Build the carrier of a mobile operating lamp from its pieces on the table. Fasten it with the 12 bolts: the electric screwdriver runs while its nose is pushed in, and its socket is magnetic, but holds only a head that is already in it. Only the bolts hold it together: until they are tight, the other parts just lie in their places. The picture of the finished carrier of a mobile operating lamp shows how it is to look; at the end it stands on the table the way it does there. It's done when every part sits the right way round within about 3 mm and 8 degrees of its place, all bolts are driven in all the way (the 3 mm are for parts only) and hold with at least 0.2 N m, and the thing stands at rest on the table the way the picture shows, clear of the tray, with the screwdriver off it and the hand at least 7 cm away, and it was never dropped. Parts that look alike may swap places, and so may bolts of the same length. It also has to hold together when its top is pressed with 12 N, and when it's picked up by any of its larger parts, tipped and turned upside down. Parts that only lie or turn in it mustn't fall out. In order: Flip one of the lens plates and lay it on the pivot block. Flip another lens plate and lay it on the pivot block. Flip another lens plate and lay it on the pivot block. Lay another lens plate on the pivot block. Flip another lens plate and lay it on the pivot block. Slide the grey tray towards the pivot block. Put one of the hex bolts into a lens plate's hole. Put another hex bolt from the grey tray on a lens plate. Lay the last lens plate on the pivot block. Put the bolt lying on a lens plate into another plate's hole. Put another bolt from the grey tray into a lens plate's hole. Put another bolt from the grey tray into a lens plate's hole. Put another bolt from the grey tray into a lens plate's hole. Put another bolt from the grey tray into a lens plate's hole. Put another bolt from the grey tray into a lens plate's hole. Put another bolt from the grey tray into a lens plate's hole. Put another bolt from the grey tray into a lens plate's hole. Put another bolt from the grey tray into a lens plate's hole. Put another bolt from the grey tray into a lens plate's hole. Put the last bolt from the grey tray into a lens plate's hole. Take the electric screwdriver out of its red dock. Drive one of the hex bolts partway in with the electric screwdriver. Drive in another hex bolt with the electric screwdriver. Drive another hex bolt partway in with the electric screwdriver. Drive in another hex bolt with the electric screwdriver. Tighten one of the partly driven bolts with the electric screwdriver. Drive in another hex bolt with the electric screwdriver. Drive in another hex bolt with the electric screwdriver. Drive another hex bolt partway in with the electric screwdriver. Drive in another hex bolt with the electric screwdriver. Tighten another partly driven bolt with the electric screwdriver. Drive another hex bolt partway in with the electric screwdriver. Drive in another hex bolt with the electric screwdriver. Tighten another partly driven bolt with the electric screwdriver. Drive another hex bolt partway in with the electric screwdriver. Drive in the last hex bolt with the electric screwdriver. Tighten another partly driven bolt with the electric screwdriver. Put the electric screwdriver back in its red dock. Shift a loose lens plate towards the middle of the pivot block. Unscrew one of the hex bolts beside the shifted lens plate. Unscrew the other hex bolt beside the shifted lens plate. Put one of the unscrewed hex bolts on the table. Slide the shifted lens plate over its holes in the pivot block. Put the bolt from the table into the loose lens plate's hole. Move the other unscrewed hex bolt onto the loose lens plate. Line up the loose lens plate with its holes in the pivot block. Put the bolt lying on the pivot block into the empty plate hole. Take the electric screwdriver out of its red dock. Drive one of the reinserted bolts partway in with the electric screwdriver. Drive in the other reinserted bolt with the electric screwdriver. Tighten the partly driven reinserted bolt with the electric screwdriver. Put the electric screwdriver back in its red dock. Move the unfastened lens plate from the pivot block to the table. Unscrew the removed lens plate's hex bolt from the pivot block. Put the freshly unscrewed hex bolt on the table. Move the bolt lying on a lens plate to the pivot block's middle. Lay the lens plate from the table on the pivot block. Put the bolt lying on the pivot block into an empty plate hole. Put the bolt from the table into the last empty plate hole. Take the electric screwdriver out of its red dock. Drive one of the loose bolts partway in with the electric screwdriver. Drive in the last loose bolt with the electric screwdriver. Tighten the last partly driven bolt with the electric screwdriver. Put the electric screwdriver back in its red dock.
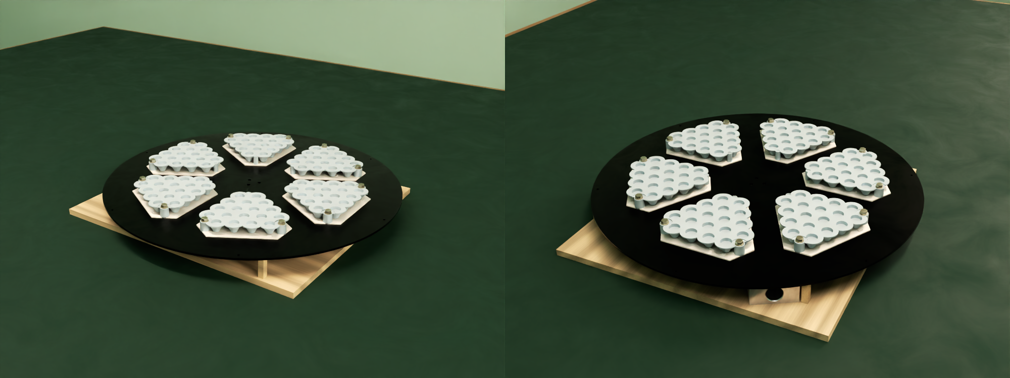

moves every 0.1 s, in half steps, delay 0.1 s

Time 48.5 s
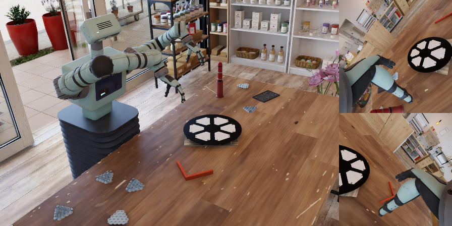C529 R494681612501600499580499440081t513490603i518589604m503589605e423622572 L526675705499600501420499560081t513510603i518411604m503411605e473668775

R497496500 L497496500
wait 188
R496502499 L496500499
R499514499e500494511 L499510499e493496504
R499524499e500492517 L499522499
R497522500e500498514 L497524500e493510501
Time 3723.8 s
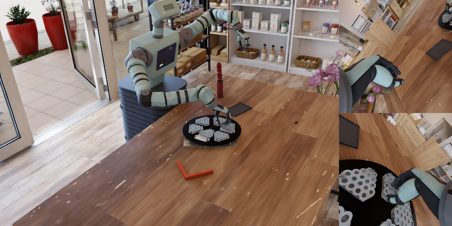C529 R554738644502600500599498484022t513520604i517555605m503556605e457696643 L606680766500600502433499574010t513473605i518449605m503450605e567647855

Rt500504500i500494500m500495500
R497498500t500504500i500494500m500495500
R497502500t500504500m500495500
R497504500t500504500m500496500
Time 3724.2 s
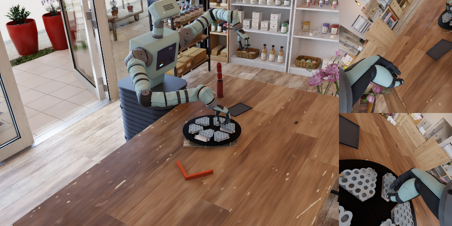C529 R554738644502600500599498484012t513525604i517548606m503550605e457696643 L606680766500600502433499574010t513473605i518449605m503450605e567647855

R496504501t500505500m500497500
R497504503t500505500
R499504501t500501500i500499500
R500504500t500506498i500495498m500497499
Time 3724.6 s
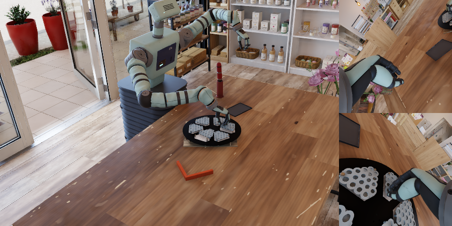C529 R554740645502600500599498484005t513530605i517547606m503547605e457697644 L606680766500600502433499574010t513473605i518449605m503450605e567647855

R500504500t500502500i501500500m499500500
R497506500i500501500m500501500
R497498500i500503501m500502501
R497496500
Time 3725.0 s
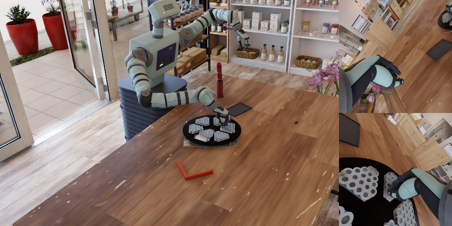C529 R554740645502600500599498484002t513532604i518547605m503546604e458697644 L606680767500600501433499574010t513473605i518449605m503450605e567647855

hold
Rm500502502
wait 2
Rm500503501
hold
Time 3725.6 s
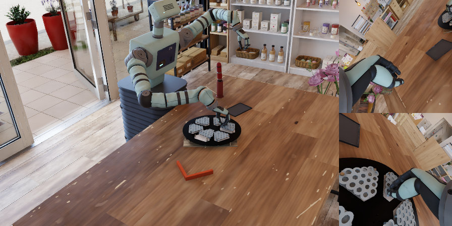C529 R554740645502600500599498484003t513531605i517547605m504546605e458697644 L606680766500600502433499574010t513473605i518449605m503450605e567647855

R497502500
R497504500
R497508500m500503502
R497508500500500500500
R497510500m500504502
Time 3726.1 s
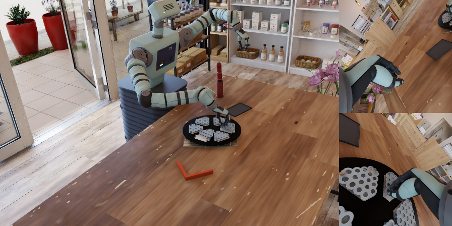C529 R554740645502600500599498484003t513532604i517547605m504546604e458697644 L605680767500600501433499574010t513473605i518449605m503450605e567647855

hold
R497512500
Rt499500500m500504503
hold
Rm500505503
hold
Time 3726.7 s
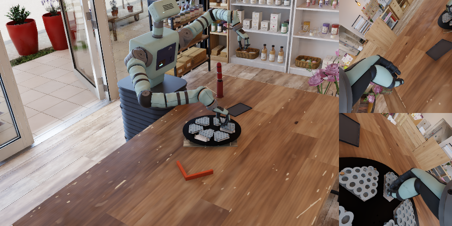C529 R554740645502600499599498484002t513532604i517547605m504546604e458697644 L606680767500600501433499574010t513473605i518449605m503450605e568648855

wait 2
Rm499506504
hold
Rm499507504
R496510499
Rm500508504
R496512499
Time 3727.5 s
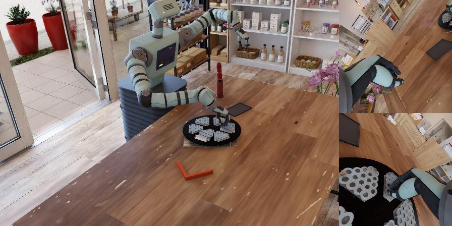C529 R554740645502600499599497484002t513531605i517547605m503546605e458697644 L606680767500600501433499574010t513473605i518449605m503450605e568648855

hold
Rm500509504
hold
hold
Rm499509505
Rm499510505
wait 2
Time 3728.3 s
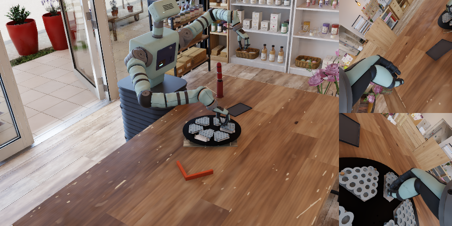C529 R554740645503600499599497484002t512532604i517547605m503546605e458697644 L606680767500600501433499574010t513473605i518449605m503450605e568648855

hold
Rt500499500m500511505
hold
hold
Rm500512505
